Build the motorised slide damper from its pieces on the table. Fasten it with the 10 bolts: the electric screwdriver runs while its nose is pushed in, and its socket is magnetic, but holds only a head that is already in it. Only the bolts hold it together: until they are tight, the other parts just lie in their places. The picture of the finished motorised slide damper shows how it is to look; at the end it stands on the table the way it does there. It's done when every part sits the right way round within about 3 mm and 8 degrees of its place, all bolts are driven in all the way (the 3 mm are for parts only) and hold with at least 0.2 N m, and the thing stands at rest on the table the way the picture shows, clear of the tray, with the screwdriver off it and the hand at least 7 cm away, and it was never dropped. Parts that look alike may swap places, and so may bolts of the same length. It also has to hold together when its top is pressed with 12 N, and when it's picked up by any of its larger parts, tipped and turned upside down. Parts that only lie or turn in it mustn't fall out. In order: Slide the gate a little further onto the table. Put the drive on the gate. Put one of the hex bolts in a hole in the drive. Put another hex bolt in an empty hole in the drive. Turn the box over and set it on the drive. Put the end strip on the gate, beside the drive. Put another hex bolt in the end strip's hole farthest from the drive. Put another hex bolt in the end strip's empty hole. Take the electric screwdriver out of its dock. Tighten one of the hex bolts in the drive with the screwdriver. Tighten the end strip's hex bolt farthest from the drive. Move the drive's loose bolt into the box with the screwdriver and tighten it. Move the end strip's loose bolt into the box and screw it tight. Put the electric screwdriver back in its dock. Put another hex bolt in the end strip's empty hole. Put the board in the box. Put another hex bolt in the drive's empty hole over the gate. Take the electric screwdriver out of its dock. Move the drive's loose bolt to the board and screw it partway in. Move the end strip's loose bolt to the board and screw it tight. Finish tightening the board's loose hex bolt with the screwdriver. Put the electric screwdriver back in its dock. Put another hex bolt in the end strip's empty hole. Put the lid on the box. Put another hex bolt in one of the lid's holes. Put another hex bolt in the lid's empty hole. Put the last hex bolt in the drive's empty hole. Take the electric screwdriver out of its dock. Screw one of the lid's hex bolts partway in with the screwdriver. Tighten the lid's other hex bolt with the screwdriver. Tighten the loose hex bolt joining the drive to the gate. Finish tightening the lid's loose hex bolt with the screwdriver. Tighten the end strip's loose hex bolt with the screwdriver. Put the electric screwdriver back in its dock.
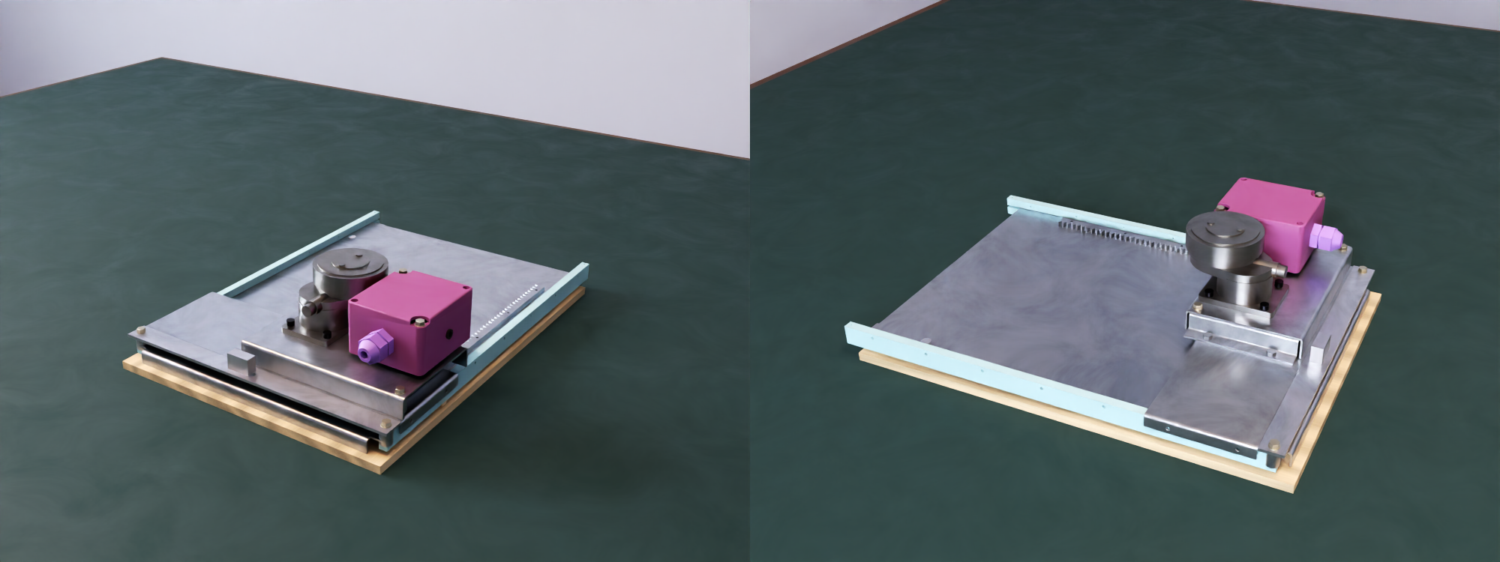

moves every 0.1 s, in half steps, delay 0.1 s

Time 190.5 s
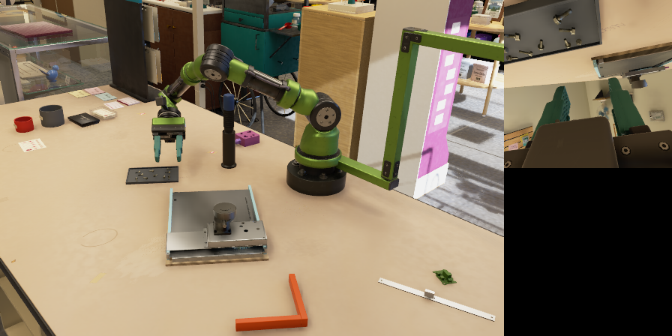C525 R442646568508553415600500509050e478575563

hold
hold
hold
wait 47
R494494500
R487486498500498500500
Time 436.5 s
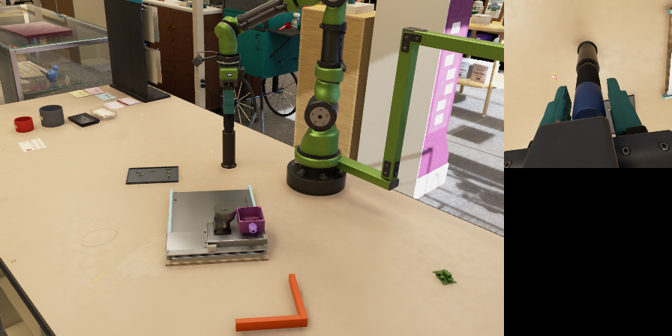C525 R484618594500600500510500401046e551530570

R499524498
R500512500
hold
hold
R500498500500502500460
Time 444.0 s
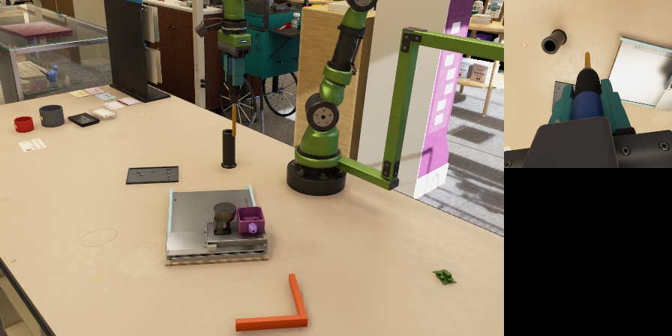C525 R489590570500600501557501418032e566532569

R520500400500444500500
R522500399500444500500
R520502400497444499500
R520506400497446499500
R520506400500446500500
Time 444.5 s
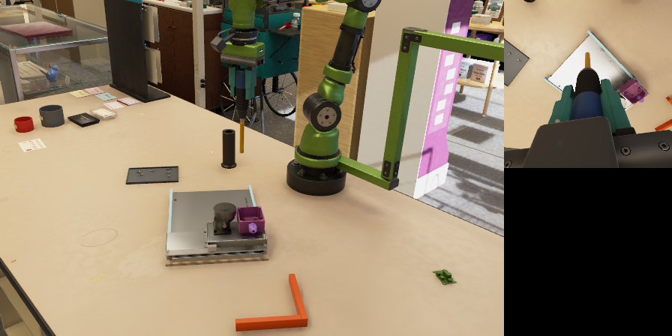C525 R495591542500600501591500459032e568532572

R519506398500444500500
R519504396500444500500
R519504398500444500500
R520506400497444499500
R520510400497444499500
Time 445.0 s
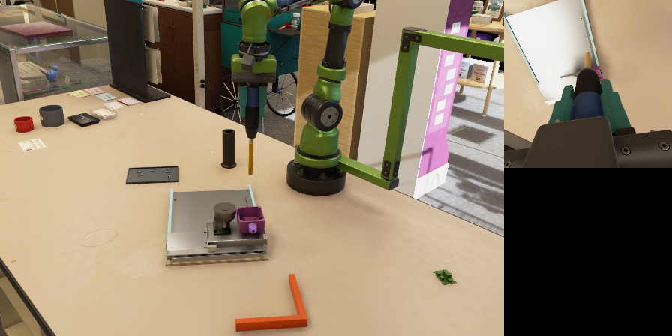C525 R502593514499600502599500511032e557530570

R519510398500444500500
R521510395500446500500
R520512400498448501500
R515516416498454501500
R507522447500470500500
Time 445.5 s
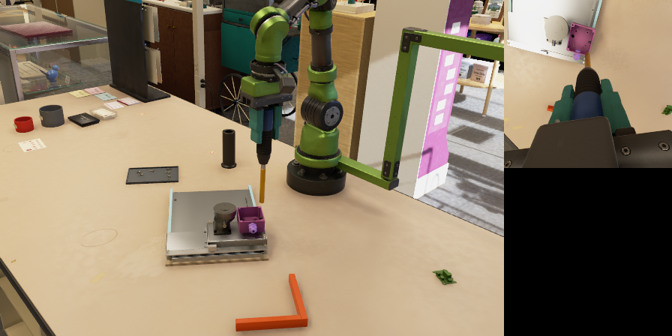C525 R508596487499600501581500559032e540531559

R502524474500486500500
hold
R499502498
hold
hold
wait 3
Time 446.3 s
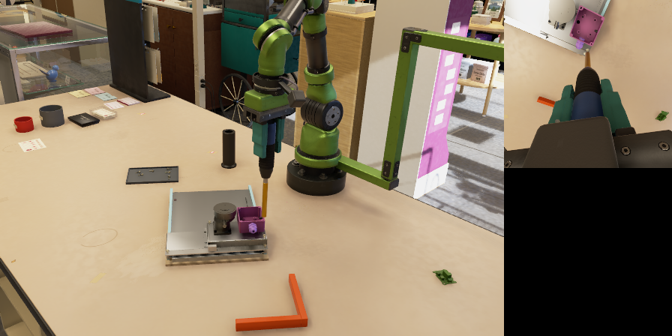C525 R509600482499600501574500567032e534533554

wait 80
R500504500
R500516500499500498500
R501528497
R503534497
R504534499
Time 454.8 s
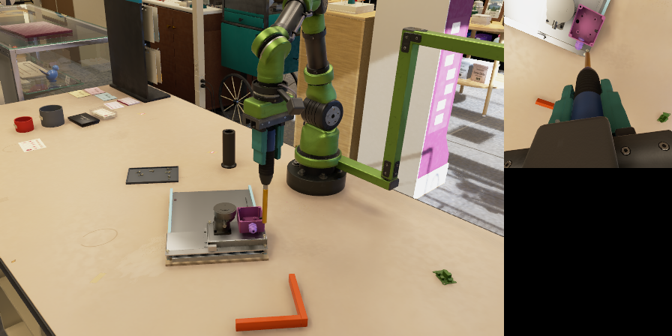C525 R509605481500600501574500567032e533533554

R503526501498500501500
R500518500
R498510501
R498504501
hold
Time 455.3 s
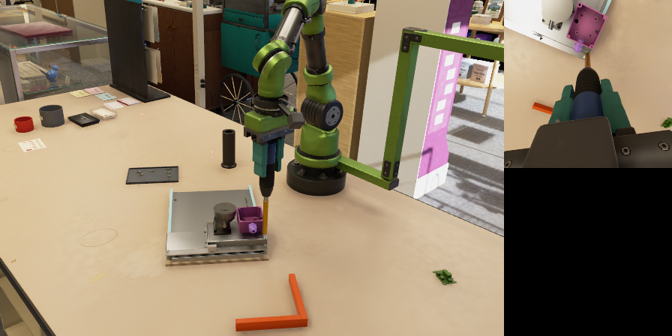C525 R510611481499600500574500567032e533533553

hold
hold
hold
hold
R500500500
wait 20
R499498498502500499500
R499498496
